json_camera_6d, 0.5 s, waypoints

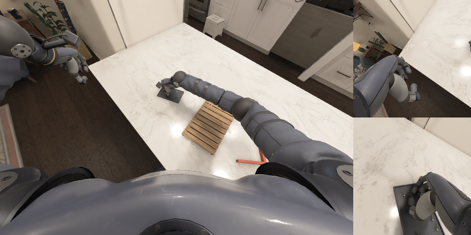R -75 -158 760, -16 53 83, -46 -79 41, 5, tips 17 32 106, 18 61 108, 7 43 74, -10 40 66, -21 39 59. L -341 -157 448, 0 46 89, 23 86 -45, 18, tips 17 -24 106, 17 -70 108, 6 -44 74, -10 -40 66, -22 -39 59. Base. Camera 597, 0 -47 -88
{"right": {"position": [-0.075, -0.158, 0.760], "rotation": [-0.872, 0.321, -0.368, -0.463, -0.786, 0.410], "gripper": 0.005, "thumb": [0.017, 0.032, 0.106], "index": [0.018, 0.061, 0.108], "middle": [0.007, 0.043, 0.074], "ring": [-0.010, 0.040, 0.066], "little": [-0.021, 0.039, 0.059]}, "left": {"position": [-0.341, -0.157, 0.448], "rotation": [0.972, -0.207, 0.106, 0.233, 0.861, -0.453], "gripper": 0.018, "thumb": [0.017, -0.024, 0.106], "index": [0.017, -0.070, 0.108], "middle": [0.006, -0.044, 0.074], "ring": [-0.010, -0.040, 0.066], "little": [-0.022, -0.039, 0.059]}, "base": [0.000, 0.000, 0.000]}

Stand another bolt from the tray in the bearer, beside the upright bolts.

{"right": {"position": [-0.075, -0.156, 0.763], "rotation": [-0.873, 0.321, -0.367, -0.462, -0.785, 0.412], "gripper": 0.000, "thumb": [0.018, 0.037, 0.105], "index": [0.019, 0.057, 0.106], "middle": [0.007, 0.043, 0.071], "ring": [-0.010, 0.040, 0.063], "little": [-0.021, 0.039, 0.057]}, "left": {"position": [-0.342, -0.157, 0.449], "rotation": [0.972, -0.209, 0.106, 0.234, 0.860, -0.454], "gripper": 0.018, "thumb": [0.017, -0.024, 0.106], "index": [0.017, -0.069, 0.108], "middle": [0.006, -0.044, 0.074], "ring": [-0.010, -0.040, 0.065], "little": [-0.021, -0.039, 0.059]}, "base": [0.000, 0.000, 0.000]}
